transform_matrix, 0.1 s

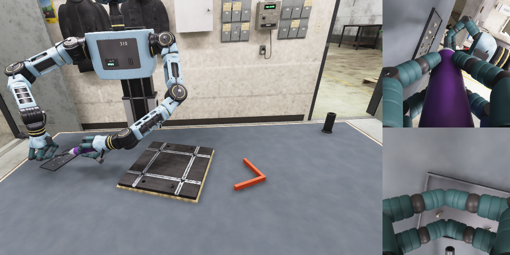R 430 -317 32, -1 -12 -99, -100 9 0, 0, tips 19 -6 108, 19 5 107, -19 5 108, -19 -5 108. L 443 -122 86, -8 -96 -25, 35 -27 90, 10, tips 20 13 129, 19 -13 129, -19 -10 129, -19 11 129. Base. Camera 1162 385 548, -89 -4 -46, -2 100 -5
right matrix: -0.087 -0.996 -0.013 0.430 -0.989 0.088 -0.118 -0.317 0.119 0.003 -0.993 0.032; gripper: 0.000; thumb: 0.019 -0.006 0.108; index: 0.019 0.005 0.107; middle: -0.019 0.005 0.108; ring: -0.019 -0.005 0.108
left matrix: 0.934 0.349 -0.083 0.443 0.013 -0.267 -0.964 -0.122 -0.358 0.899 -0.253 0.086; gripper: 0.010; thumb: 0.020 0.013 0.129; index: 0.019 -0.013 0.129; middle: -0.019 -0.010 0.129; ring: -0.019 0.011 0.129
base: 0.000 0.000 0.000

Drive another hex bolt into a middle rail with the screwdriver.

right matrix: -0.087 -0.996 -0.010 0.429 -0.990 0.087 -0.113 -0.317 0.114 0.000 -0.994 0.032; thumb: 0.019 0.000 0.104; index: 0.019 -0.003 0.100; middle: -0.019 -0.005 0.100; ring: -0.019 0.005 0.101
left matrix: 0.934 0.348 -0.083 0.443 0.013 -0.266 -0.964 -0.122 -0.358 0.899 -0.253 0.087; gripper: 0.000; thumb: 0.019 0.001 0.124; index: 0.020 0.006 0.120; middle: -0.019 0.007 0.120; ring: -0.019 -0.006 0.120
